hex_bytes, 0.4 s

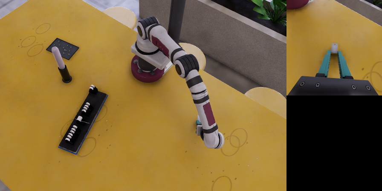R 263 1094 523, 3 76 65, 100 0 -5, 22. Camera 1875, 0 85 52, 100 0 0

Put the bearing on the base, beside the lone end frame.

8757BA74E8307F184EC26
